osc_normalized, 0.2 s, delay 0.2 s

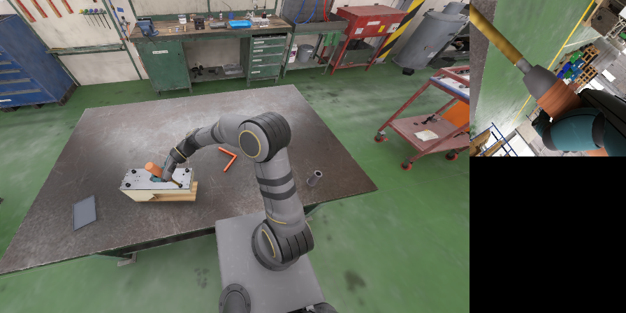R 342 394 1055, 14 97 -20, -97 9 -24, 0, tips 30 55 86, 17 30 60, 5 29 59. Base. Camera 12 145 1549, 58 -12 -81, -20 -98 0

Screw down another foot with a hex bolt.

[0.039, -0.031, 0.012, 0.044, 0.047, 0.000, 1.00, 0.000, 0.000, 0.000, 0.000, 0.000, 0.000, 0.000, 0.000, 0.000, 0.000, 0.000, 0.000]
